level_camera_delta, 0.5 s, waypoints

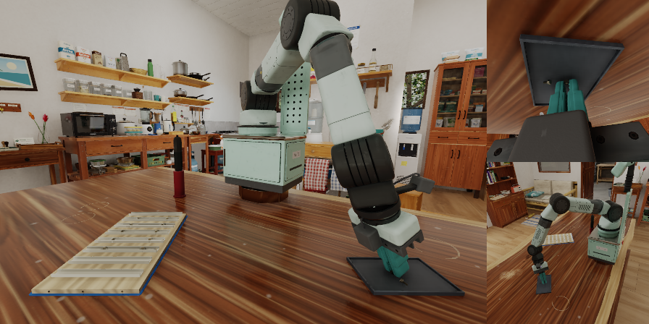R 282 249 366, 45 88 15, -32 0 95, 6. Camera 270, 0 16 99, 100 -1 0

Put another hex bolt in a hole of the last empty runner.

R500497500500500500505
